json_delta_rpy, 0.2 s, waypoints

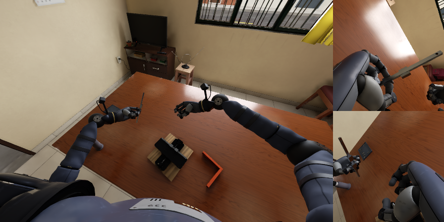R 495 24 230, -55 73 -41, 83 40 -40, 15, tips 17 26 106, 17 68 108, 6 44 74, -10 40 66, -21 39 59. L 504 223 199, 13 -99 -8, -87 -15 46, 3, tips 18 -34 106, 18 -60 108, 6 -45 63, -10 -43 56, -22 -41 51. Base. Head 9 50. Camera 126 13 698, 63 10 -77, 16 -99 0

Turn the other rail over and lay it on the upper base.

{"right": {"position": {"x": 2.2, "y": 29.9, "z": 11.9}, "rotation": {"roll": 4.4, "pitch": 4.6, "yaw": -11.0}, "thumb": {"thumb_x": -0.2, "thumb_y": 0.7, "thumb_z": 0.0}, "middle": {"middle_x": 0.0, "middle_y": 0.0, "middle_z": 0.1}, "ring": {"ring_x": 0.0, "ring_y": 0.1, "ring_z": -0.3}, "little": {"little_x": -0.1, "little_y": 0.6, "little_z": 0.0}}, "left": {"position": {"x": -4.1, "y": -42.5, "z": 10.3}, "rotation": {"roll": -9.6, "pitch": -0.6, "yaw": 5.3}, "grip": 0.00, "thumb": {"thumb_x": 1.5, "thumb_y": -12.7, "thumb_z": -6.5}, "index": {"index_x": 2.7, "index_y": 11.9, "index_z": -6.4}, "middle": {"middle_x": 0.0, "middle_y": -0.2, "middle_z": 0.7}, "ring": {"ring_x": -0.4, "ring_y": 0.5, "ring_z": 0.4}, "little": {"little_x": 0.3, "little_y": 0.0, "little_z": 0.0}}, "base": {"forward": 0.2, "left": 0.0, "turn_left": 0.0}, "head": {"pan": -0.1, "tilt": 0.0}}
